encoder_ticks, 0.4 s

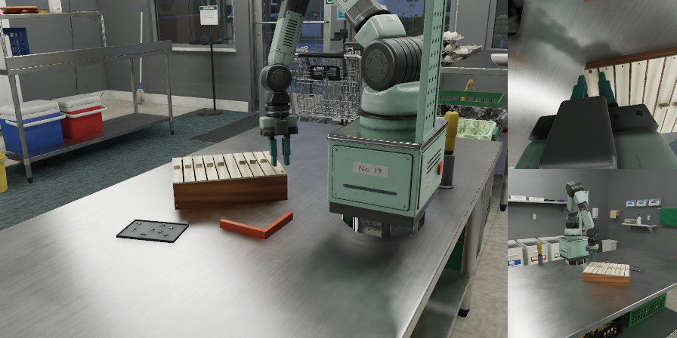R joints 28 42 30 137 -48 17 -88, 296 -14 110, -11 11 -99, 75 66 -1, 24. Camera -332 1118 513, 51 -80 -31, -85 -53 -3
2365,2520,2384,3610,1505,2246,1046,24

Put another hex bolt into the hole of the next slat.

2081,2423,2290,3607,1429,2241,1243,24
